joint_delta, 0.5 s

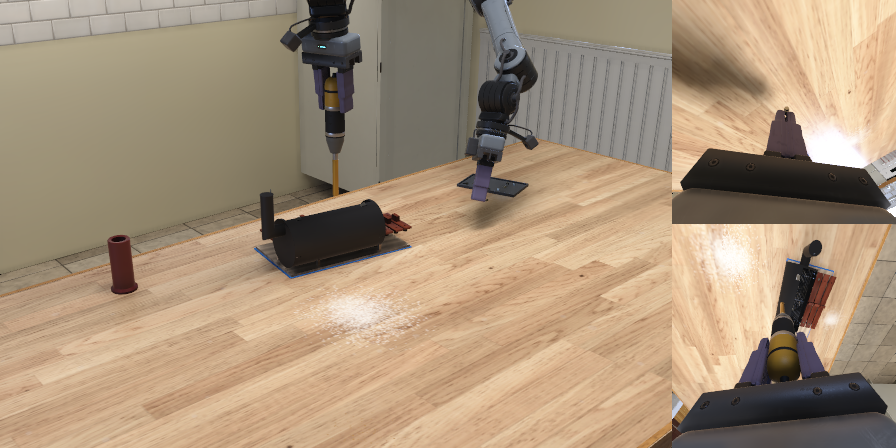R joints 91 63 -120 115 -59 -6 34, 374 -308 318, -3 12 -99, -97 -24 0, 36. L joints 24 16 -56 63 -39 -29 -45, 431 32 77, 14 -38 -92, 69 -62 36, 2. Torso joints 665. Base. Camera 1435 -1183 647, -71 59 -38, 64 77 -1

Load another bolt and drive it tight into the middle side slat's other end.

R501500501500499501500464 L509551378528676631232498 B500500500
